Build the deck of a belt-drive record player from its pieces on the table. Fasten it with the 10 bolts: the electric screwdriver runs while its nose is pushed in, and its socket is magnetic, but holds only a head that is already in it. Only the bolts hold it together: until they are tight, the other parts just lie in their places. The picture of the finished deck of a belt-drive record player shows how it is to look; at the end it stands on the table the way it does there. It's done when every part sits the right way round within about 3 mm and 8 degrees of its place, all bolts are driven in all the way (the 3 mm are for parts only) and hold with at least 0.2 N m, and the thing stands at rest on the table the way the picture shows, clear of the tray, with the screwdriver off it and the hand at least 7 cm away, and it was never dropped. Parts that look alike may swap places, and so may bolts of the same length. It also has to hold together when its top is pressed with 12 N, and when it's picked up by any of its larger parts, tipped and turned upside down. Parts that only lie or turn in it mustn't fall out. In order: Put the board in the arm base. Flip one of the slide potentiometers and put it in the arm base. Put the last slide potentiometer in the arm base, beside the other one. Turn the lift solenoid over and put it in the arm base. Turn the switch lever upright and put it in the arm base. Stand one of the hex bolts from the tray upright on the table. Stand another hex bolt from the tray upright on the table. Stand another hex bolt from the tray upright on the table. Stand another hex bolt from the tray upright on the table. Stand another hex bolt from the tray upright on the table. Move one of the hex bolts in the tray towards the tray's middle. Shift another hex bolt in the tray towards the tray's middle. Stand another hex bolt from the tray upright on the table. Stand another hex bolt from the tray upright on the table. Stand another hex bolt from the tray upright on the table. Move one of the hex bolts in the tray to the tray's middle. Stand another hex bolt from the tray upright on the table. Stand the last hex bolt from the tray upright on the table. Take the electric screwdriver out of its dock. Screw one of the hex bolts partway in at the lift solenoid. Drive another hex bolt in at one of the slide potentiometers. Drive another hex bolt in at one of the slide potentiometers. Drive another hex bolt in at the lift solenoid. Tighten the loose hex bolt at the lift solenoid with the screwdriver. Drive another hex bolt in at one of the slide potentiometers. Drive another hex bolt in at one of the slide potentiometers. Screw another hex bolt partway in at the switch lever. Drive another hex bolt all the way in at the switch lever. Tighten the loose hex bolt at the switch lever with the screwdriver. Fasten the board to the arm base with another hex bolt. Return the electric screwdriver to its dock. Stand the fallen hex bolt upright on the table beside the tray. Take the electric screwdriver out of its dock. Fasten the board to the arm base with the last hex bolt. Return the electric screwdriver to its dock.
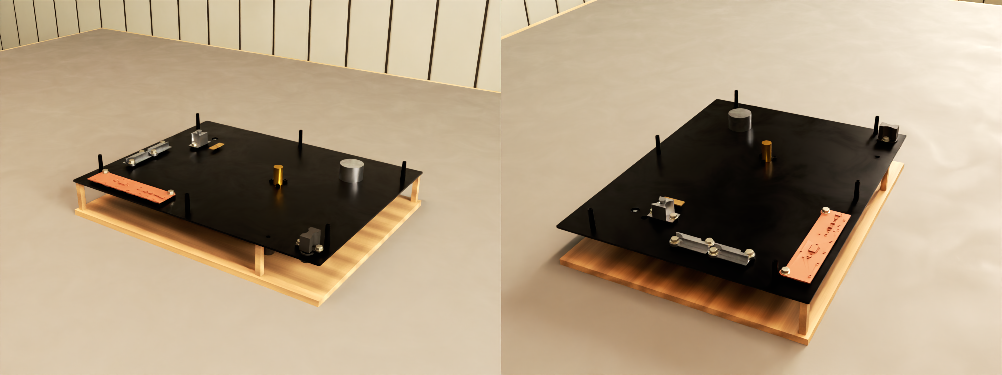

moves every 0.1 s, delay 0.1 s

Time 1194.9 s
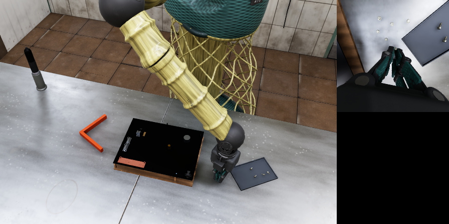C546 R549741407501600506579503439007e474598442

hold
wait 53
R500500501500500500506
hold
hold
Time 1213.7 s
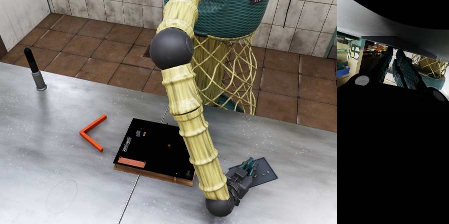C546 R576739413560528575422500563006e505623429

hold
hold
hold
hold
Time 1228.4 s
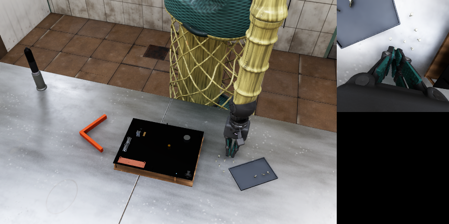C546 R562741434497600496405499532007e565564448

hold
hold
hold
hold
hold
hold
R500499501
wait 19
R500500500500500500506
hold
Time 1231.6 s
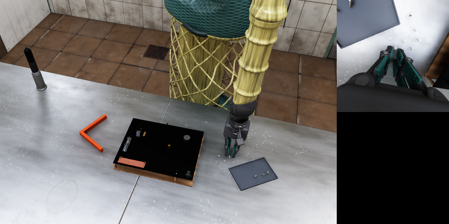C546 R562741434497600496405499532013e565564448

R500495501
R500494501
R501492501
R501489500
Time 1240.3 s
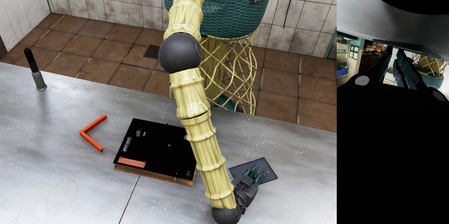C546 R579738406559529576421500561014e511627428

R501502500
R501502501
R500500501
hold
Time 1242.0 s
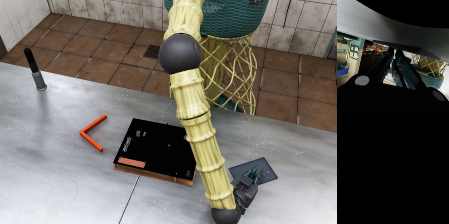C546 R579739405559529576421500561007e511627428

hold
hold
R500499500
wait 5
R501500501500500500505
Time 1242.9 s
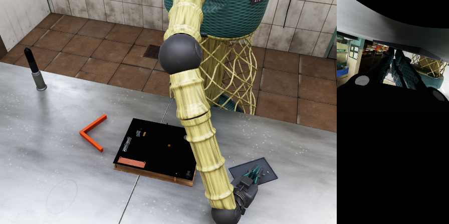C546 R579739405559529576421500561006e511627428

hold
hold
R500499500
R500499500500500500497
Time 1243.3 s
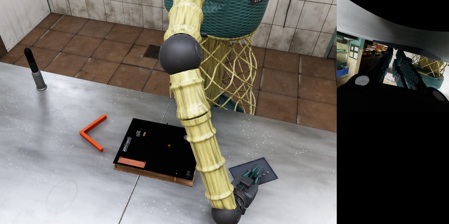C546 R579739405559529576421500561011e511627428

hold
hold
hold
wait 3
R500500501500500500497
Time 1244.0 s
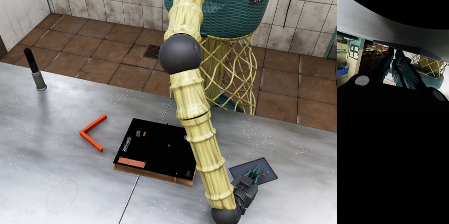C546 R579739405559528576421500561007e511627428

hold
hold
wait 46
R501499500
R501498500
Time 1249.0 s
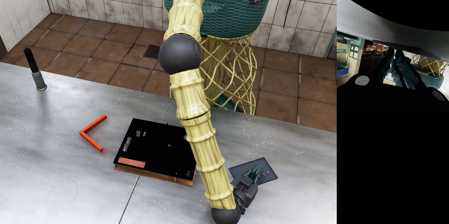C546 R579739406559528576421500561006e511627428

R501495500
R500492501
R500489501
R499486500499501501500
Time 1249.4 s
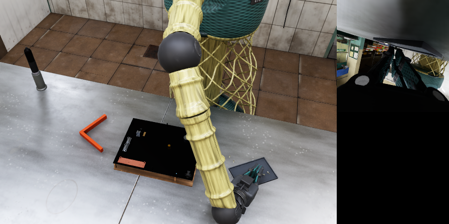C546 R579736406559528576421500561006e510626428

R498483500497502503500
R495483500493504505500
R492484500490506508500
R490487499489507510500
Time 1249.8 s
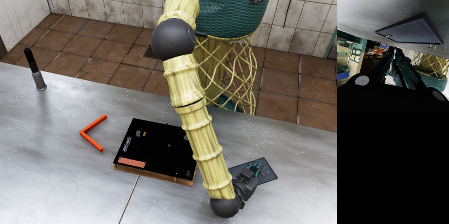C546 R577730405560537571424500565006e506616429

R489490499488508511500
R490493499488508512500
R490495500489508512500
R491497500489508513500
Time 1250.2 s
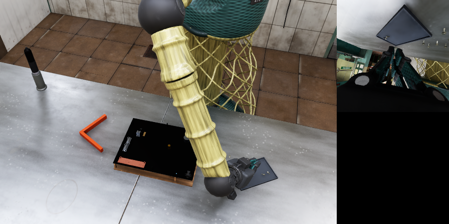C546 R573726405560557555432500574006e499599433

R490498499489508513500
R490498499490508513500
R489499500491508514500
R489499500491508515500
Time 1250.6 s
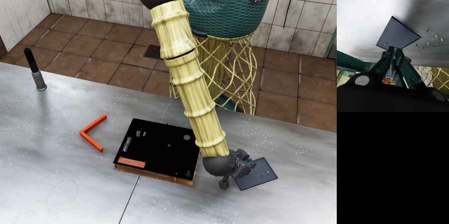C546 R568726405554575538442500582006e499584437

R490500500491508515500
R490502500491508515500
R489503499492508515500
R488504499493509515500
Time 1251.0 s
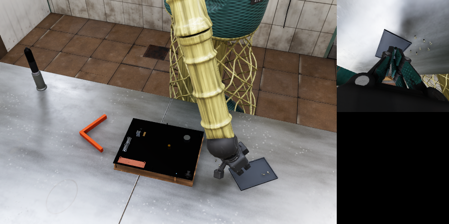C546 R563727404540589522453499588006e508570440

R489504500493509515500
R489506501494508516500
R489507500494508516500
R490510500495508516500
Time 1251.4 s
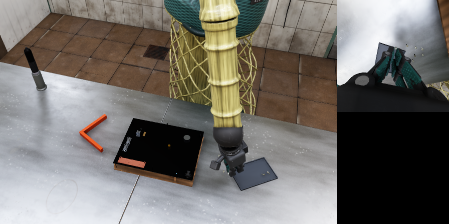C546 R558729404521597509465499594006e527562443

R490512500495508516500
R491514500496507514500
R494514500497505511500
R496514501499503507500
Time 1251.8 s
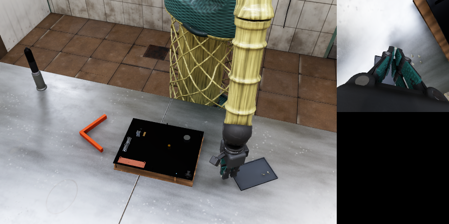C546 R553734404501600501476499597006e552562445

R498513501499502504500
R498509501499501503500
hold
R501500501
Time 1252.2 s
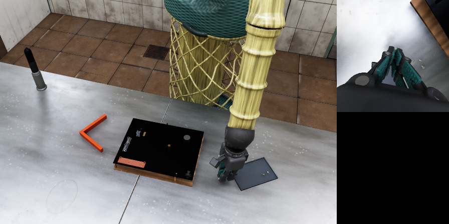C546 R552738404495600500478499598006e562567445

hold
hold
hold
hold
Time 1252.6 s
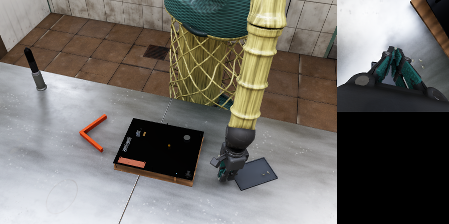C546 R552738404495600500478499598006e563568445

hold
R500501500
R500503500500501500500
R500505500
R500505500
R500504500
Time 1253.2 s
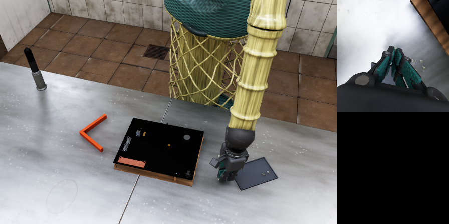C546 R552740404495600500479499598006e563569445

R500502500
R501501500
R501501500
R500501501
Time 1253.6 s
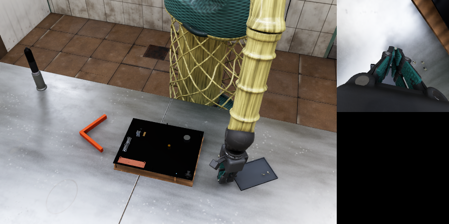C546 R552741404495600500479499598006e563570444

hold
R500501500
hold
R500501500
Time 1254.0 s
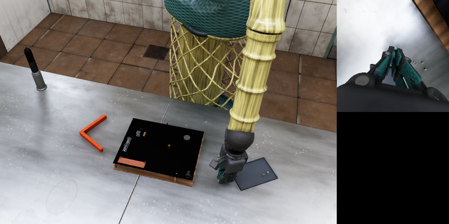C546 R552741404495600500479499598006e563570444

hold
hold
hold
hold
hold
hold
hold
hold
hold
hold
hold
R500499500
hold
R500499500
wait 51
R500499501500500500507
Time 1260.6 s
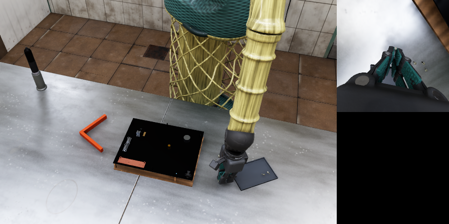C546 R552741404495600500479499598006e563570444

hold
R500500500
hold
R500499500
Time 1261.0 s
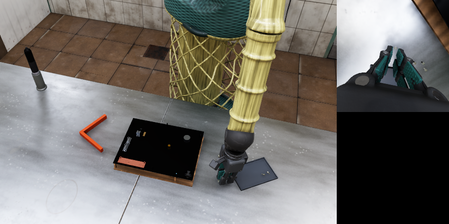C546 R552741404495600500479499598013e563570444

R500497501
R500495501
R501494500
R501492500
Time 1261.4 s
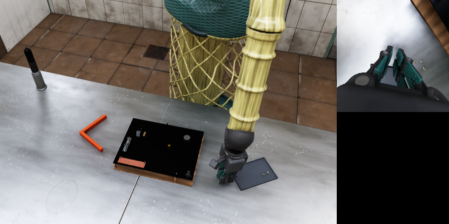C546 R552740404495600500479499598013e563569444

R501489500
R501480501500500500503
R501467501
R501465501
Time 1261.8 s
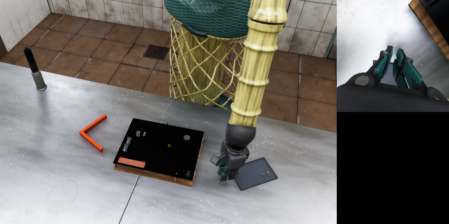C546 R552734404495600500479499598016e564565447

R501480501500500500495
hold
R500501499
hold
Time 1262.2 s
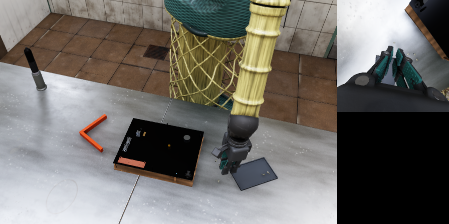C546 R553726404495600500479499598011e564558451

hold
hold
hold
hold
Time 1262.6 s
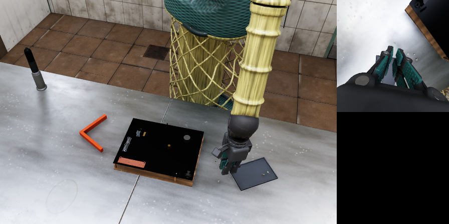C546 R553726404495600500479499598011e564558451

hold
hold
hold
hold
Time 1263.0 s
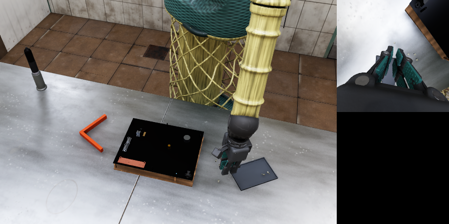C546 R553726404495600500479499598011e564558451

hold
R502500499
R506502497498500499500
R512503494496501497500
R517505490495502496500e496503497
R523505486493502495500
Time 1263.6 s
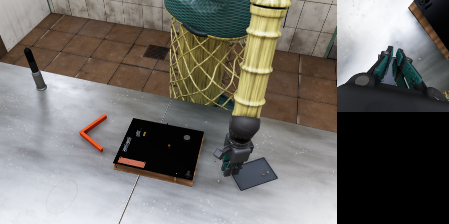C546 R555727402497600497480502598011e563558451

R528506483491503494500e496505495
R531505480489504494500
R532505478488506494500
R533503477487507494500
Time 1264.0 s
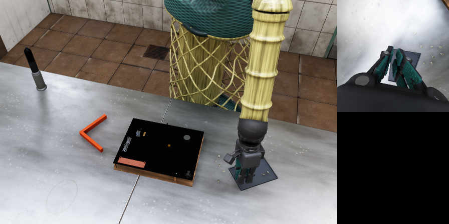C546 R566729395504599485485515598011e563561449

R532501476486508495500
R531499476486510496500e488509492
R527498478487512498500e484510490
R520497481489514500500e483511490
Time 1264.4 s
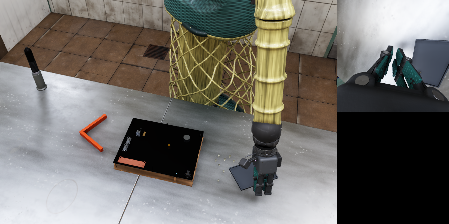C546 R580730385508594466498535594011e560564446

R515495484490515502500e482511490
R510495489493516503500e481512489
R505495495496517505500e481513489
R500496500499517507500e482514490
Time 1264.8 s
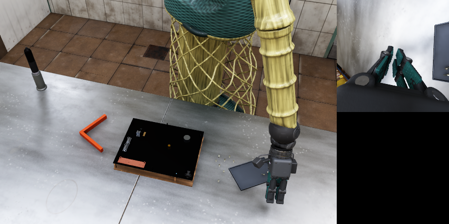C546 R587729378496588453517547587011e554569442

R497496507503516508500e483513491
R496495513507515509500e484512492
R495495519510514509500e484513492
R495495524513513509500e483513493
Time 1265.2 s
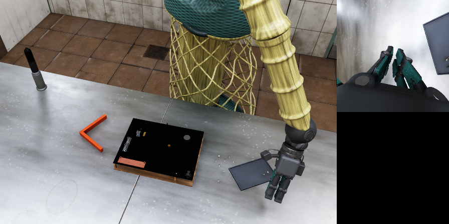C546 R586727380475588460532547583011e546574438

R497493527515512508500e484512493
R498492529517510506500
R501489529518509505500e485510495
R503488529518507504500
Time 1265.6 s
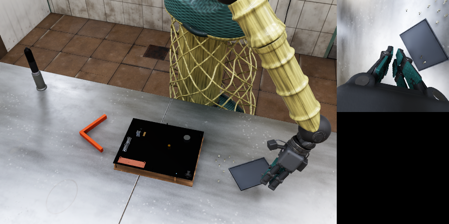C546 R584724392460590485542533585011e539579436

R504487527517506503500
R504487524516504502500e488509496
R504488521514503501500
R504490516512503500500
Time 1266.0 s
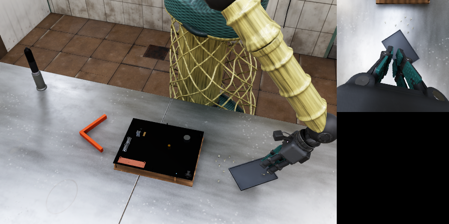C546 R586718403456589511548513587011e534582434

R504492511509502500500
R503494508506501500500
hold
R500499502502500500500
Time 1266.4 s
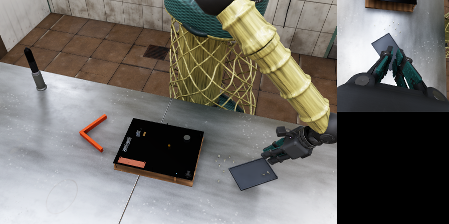C546 R587715409457587524551501586011e531584433

R500500501501500500500
R500500500
hold
hold
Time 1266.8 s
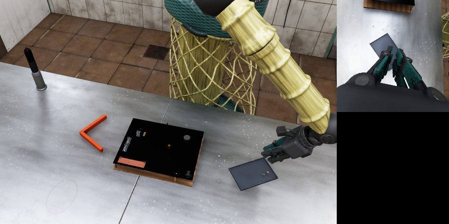C546 R587714409457586526551500586011e531584433

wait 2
R500502500
R501509500
R501518500
R501529500
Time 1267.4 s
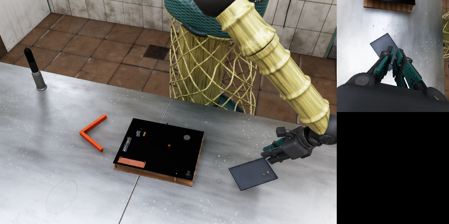C546 R587716409457587526551500586011e532585433

R500534500
R500532501
R500524501
R500516501
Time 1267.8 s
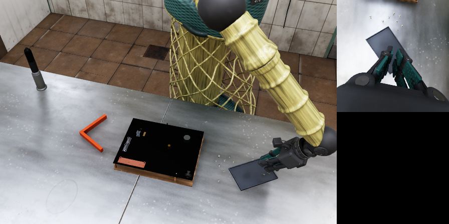C546 R587729409457586526551500586011e535594431

R500511501
R500505500
hold
hold
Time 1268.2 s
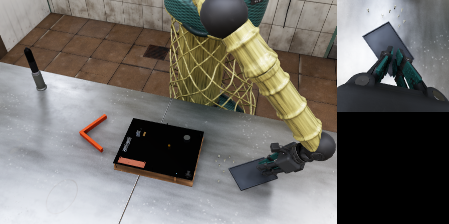C546 R587734409457586526551500586011e537598430

hold
R500500500
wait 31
R500500501
R499502502
R498503502
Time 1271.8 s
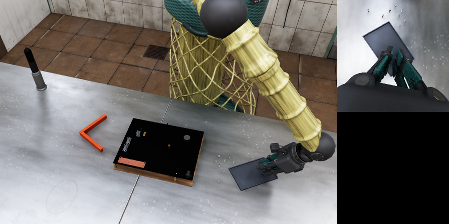C546 R587735409457587526551500586011e537598430

R497503502
R497503502
R497503503
R498503503
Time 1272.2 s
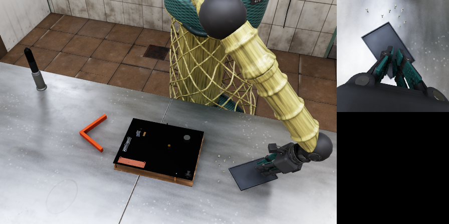C546 R586736410457586526551500586011e536598430

R498503502
R499503501
R500503501
R500503501
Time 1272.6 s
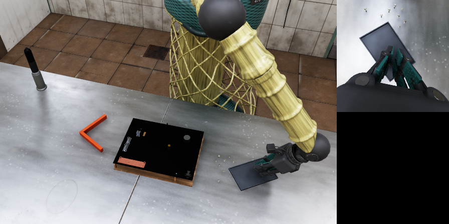C546 R585738411457586526551500586011e536599429

R500503500
R500502500
R501502500
R501502501
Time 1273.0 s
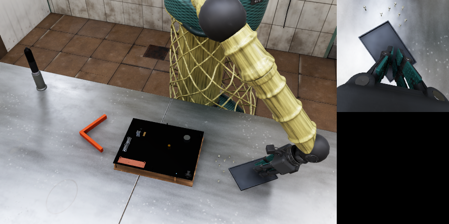C546 R585739411457586526551500586011e536600429

R500502501
R500500500
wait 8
R500500501
hold
R500499501
R500499500500500500497
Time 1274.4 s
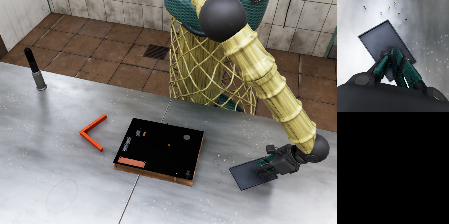C546 R585739411457587525551500586011e536600429

hold
hold
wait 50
R501498500
R501496500
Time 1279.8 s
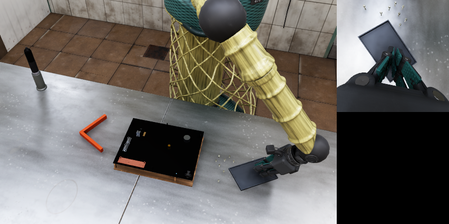C546 R585739411457587526551500586007e536600429

R501494501
R500492501
R500491500
R500491500
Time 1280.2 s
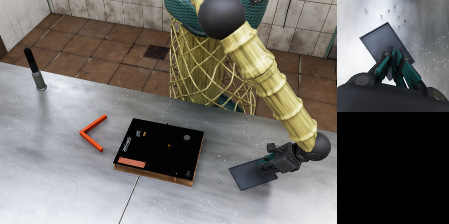C546 R585736411457587525551500586007e536599430

R500493501500503500500
R500496501500506500500
R499499501500511500500
R498500502500515500500
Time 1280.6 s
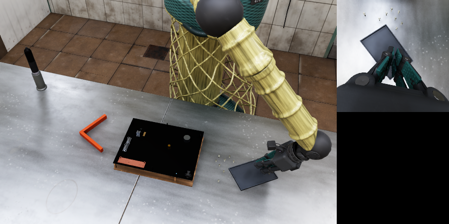C546 R585734411459587528556500583007e534597430

R497500502500517500500
R496499502500517500500
R497499502500518500500
R497500502500518500500
